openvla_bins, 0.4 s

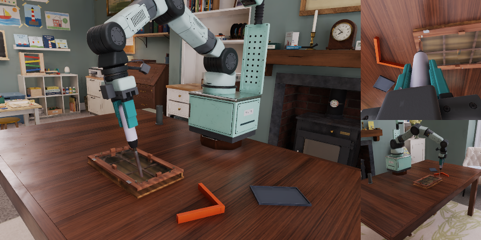R -145 6 694, 18 95 27, -71 -6 70, 31. Camera 395, 3 -97 -25

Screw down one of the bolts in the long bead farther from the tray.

140 126 124 124 120 165 0
